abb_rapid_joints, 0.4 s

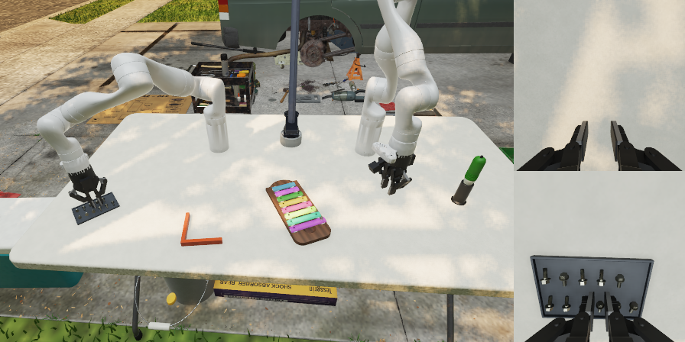R joints -19 62 56 83 -60 69 -49, 469 -708 34, 10 9 -99, -69 72 0, 13. L joints 23 26 29 120 -20 39 -95, 420 320 111, 0 0 -100, -91 -41 0, 30. Camera 1209 -29 790, -78 -9 -62, -9 100 -3
T_ROB_R: MoveAbsJ [-18.8,61.6,56.0,83.5,-60.3,69.3,-48.6], vmax, fine, tool0;
T_ROB_R: g_MoveTo 13.1;
T_ROB_L: MoveAbsJ [23.4,25.5,29.5,119.9,-20.0,39.2,-94.6], vmax, fine, tool0;
T_ROB_L: g_MoveTo 29.9;

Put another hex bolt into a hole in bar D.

T_ROB_R: MoveAbsJ [-18.9,62.0,55.6,83.6,-60.7,68.7,-48.3], vmax, fine, tool0;
